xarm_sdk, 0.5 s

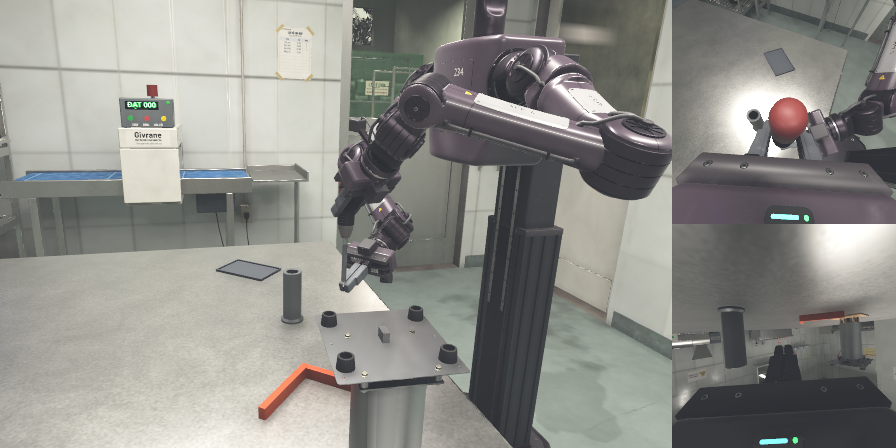R 418 143 83, 73 60 -33, -64 77 -1, 2. L 427 148 248, 24 -64 -73, -94 -34 -1, 33. Base. Camera 687 989 447, -27 -93 -25, -96 27 3
right.set_servo_cartesian([418.2, 143.3, 82.8, -178.7, 70.7, -138.9])
right.set_gripper_position(13)
left.set_servo_cartesian([427.3, 148.0, 247.6, -179.3, -43.0, -70.8])
left.set_gripper_position(255)
base.move(0.0, 0.0, 0.0)

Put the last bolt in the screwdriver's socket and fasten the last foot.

right.set_servo_cartesian([420.5, 141.1, 83.8, -179.6, 71.1, -127.8])
right.set_gripper_position(2)
left.set_servo_cartesian([427.1, 147.6, 247.3, -179.8, -43.0, -70.5])
left.set_gripper_position(3)
base.move(-0.1, -0.1, 0.0)
